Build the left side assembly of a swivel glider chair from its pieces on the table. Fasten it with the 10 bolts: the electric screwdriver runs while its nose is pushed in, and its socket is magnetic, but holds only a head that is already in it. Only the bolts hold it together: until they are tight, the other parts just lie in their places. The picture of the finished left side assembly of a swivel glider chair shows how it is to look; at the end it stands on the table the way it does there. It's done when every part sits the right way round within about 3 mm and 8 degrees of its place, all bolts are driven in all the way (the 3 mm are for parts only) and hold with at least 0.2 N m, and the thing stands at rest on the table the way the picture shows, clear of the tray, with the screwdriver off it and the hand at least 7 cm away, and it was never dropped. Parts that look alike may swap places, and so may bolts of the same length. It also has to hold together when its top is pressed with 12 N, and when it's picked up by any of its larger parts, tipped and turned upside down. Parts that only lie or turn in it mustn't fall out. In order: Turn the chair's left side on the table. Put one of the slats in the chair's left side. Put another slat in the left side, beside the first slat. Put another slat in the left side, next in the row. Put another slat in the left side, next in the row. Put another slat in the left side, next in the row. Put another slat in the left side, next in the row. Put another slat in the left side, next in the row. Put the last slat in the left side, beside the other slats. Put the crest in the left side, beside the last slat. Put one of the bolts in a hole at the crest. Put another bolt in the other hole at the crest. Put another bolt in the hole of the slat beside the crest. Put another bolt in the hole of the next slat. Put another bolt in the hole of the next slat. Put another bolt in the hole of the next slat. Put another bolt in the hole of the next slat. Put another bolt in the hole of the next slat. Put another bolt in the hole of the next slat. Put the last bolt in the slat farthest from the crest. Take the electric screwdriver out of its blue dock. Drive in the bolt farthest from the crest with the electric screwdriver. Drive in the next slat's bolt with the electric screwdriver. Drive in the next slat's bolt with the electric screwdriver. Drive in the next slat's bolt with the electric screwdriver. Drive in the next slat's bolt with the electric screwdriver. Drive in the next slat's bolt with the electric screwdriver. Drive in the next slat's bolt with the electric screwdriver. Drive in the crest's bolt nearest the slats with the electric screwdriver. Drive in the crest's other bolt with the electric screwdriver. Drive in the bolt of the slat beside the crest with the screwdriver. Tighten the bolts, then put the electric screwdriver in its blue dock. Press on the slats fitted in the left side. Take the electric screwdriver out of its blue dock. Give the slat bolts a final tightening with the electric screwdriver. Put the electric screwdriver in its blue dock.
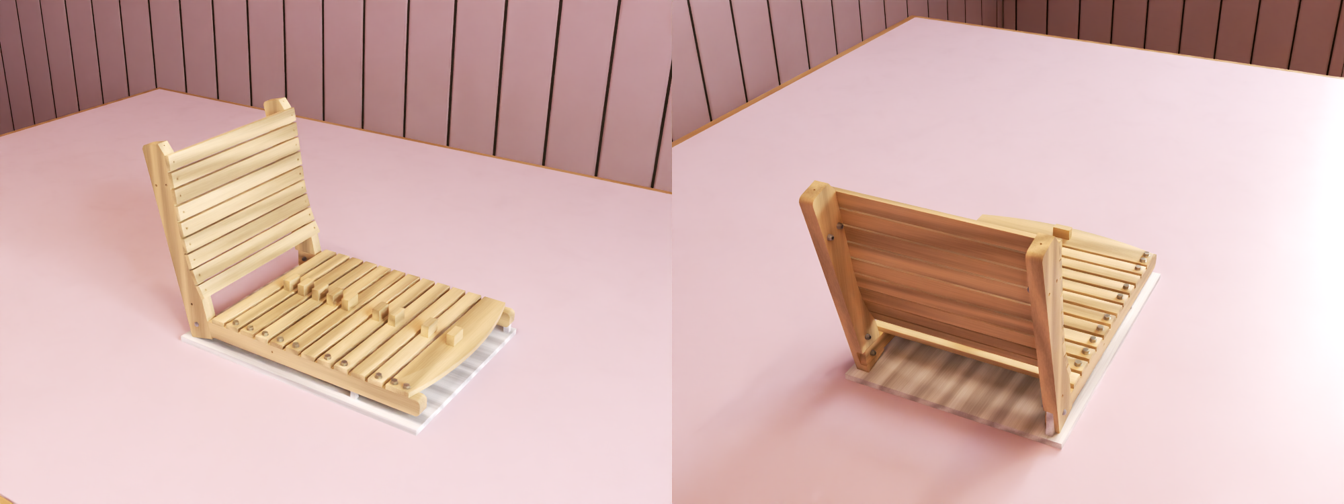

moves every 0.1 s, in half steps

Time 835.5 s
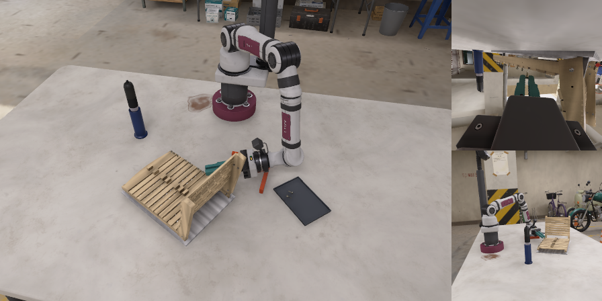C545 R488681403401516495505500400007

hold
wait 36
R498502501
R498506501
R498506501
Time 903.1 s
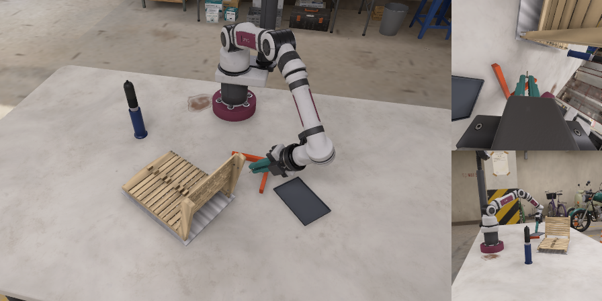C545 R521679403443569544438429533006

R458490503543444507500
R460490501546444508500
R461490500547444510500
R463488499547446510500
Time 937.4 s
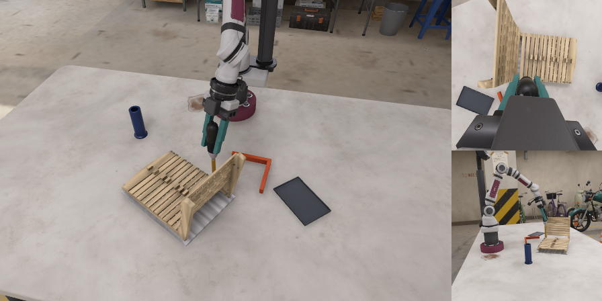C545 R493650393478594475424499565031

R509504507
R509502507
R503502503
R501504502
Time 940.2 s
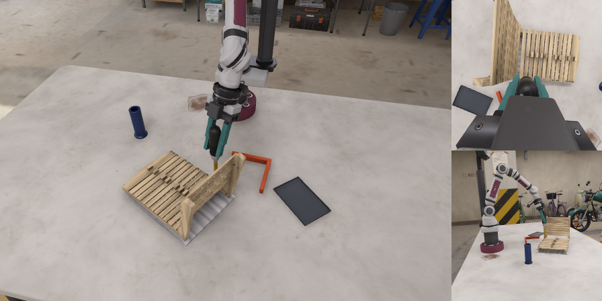C545 R494654394477594475424499565031

hold
hold
hold
hold
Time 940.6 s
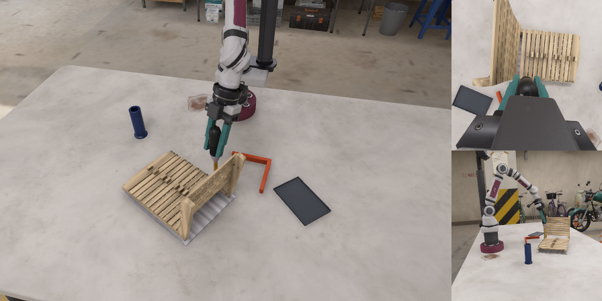C545 R494654394477594475424499565031

R500508500
hold
hold
hold
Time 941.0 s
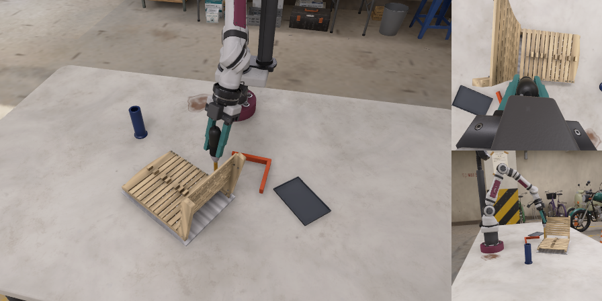C545 R494654394477594475424499565031

hold
R501508502
hold
hold
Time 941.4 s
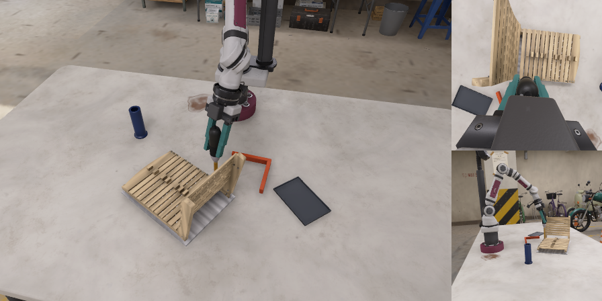C545 R494654395477594475424499565031

hold
hold
R500508500
hold
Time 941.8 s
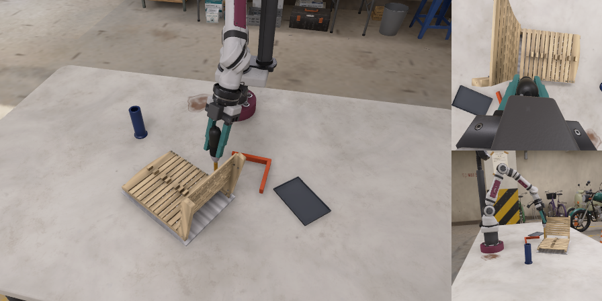C545 R494654394477594475424499565031

hold
hold
hold
hold
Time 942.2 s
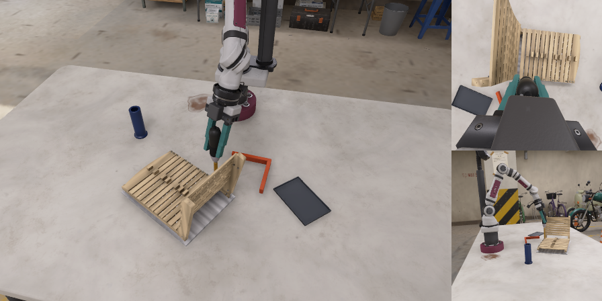C545 R494654394477594475424499565031

R500506500
R496502495501500497500
R489498487505500496500
R479500478512500491500
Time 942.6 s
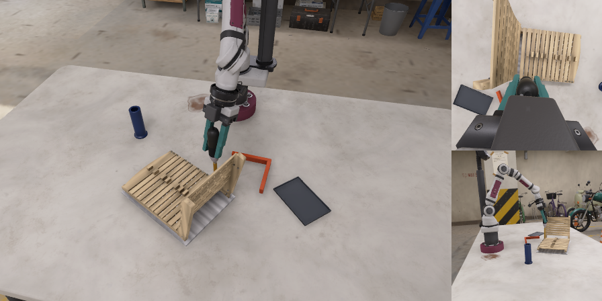C545 R493654393481596479424499565031

R469506469516502485500
R467510464519502482500
R470510462521500481500
R478512470518500485500
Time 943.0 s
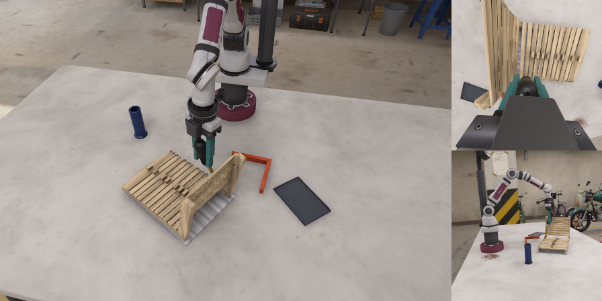C545 R487656387497600498424499565031

R486510480514500486500
R494504490508500493500
R498498494503500497500
R499488498
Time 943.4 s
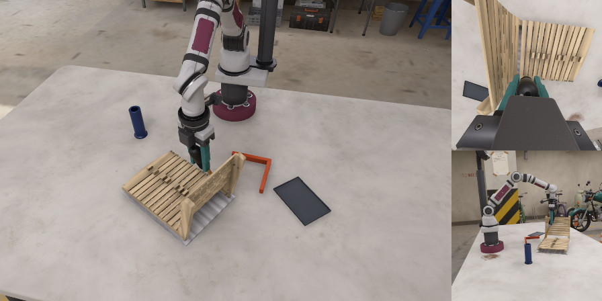C545 R486656385502600504424499565031

R497480499496500501500
R500476506493500505500
R503478514490500508500
R507478525484500515500
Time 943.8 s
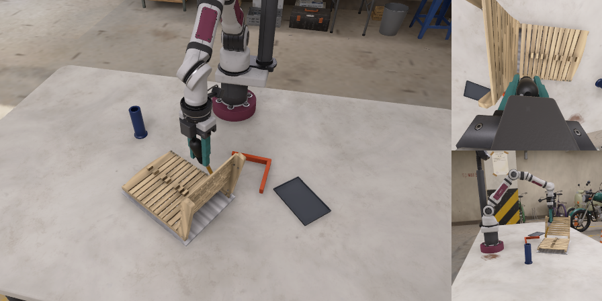C545 R486652387497600498424499565031

R510478532477500519500
R513484538474500523500
R513492538476500520500
R511498530480500516500
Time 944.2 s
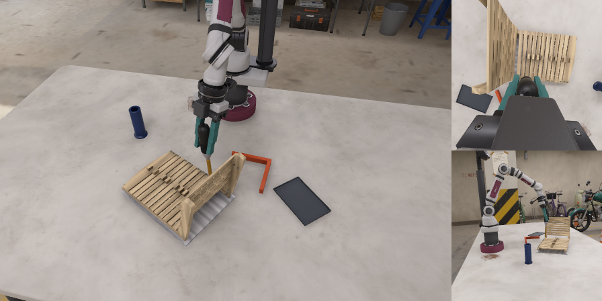C545 R489650394482596479424500565031

R509502522487500511500
R504504511
hold
R500500500500500500500
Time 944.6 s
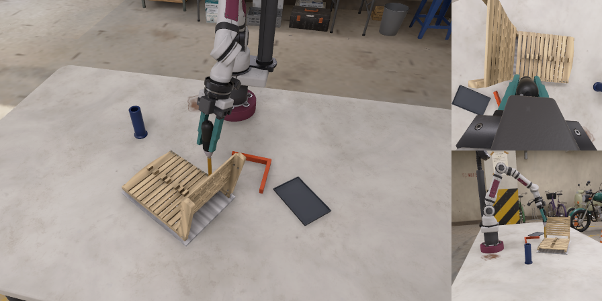C545 R489650396479595476424499565031

hold
hold
hold
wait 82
R501500504
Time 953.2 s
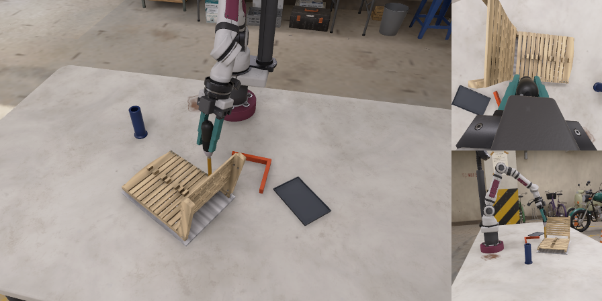C545 R489651396479595476424499565031

R505500509
R505502509
R502504506
R501506502
